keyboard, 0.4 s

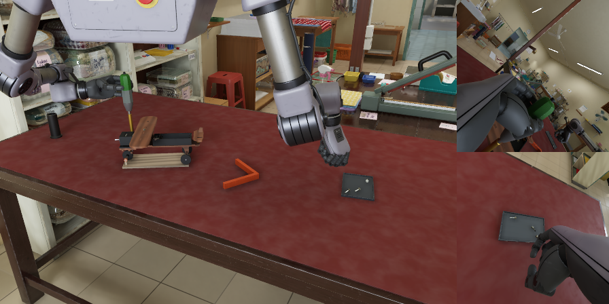R 308 553 1092, -27 89 36, 61 45 -66, 4, tips 15 33 109, 22 61 110, 5 43 74, -11 40 66, -27 37 59. L -358 360 1298, 89 1 -46, -46 6 -89, 27, tips 15 -25 124, 22 -67 126, 5 -67 125, -12 -66 122, -31 -62 109. Base. Camera 1391, 0 43 90, 100 1 0

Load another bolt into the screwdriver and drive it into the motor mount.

R> d60 f22 s41 k17 e18 l8 L> x15
